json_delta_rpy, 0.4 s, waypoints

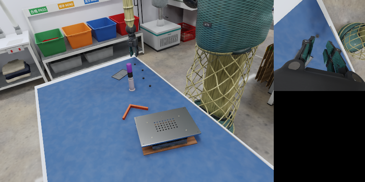R 400 -561 118, -4 -1 -100, -54 84 1, 38. Base. Camera 1188 669 831, -42 -67 -61, -80 59 -9

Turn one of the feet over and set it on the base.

{"arm": {"position": {"x": -21.3, "y": -18.4, "z": -64.7}, "rotation": {"roll": -0.5, "pitch": 0.0, "yaw": -20.8}}, "base": {"forward": -0.1, "left": 0.0, "turn_left": 0.0}}
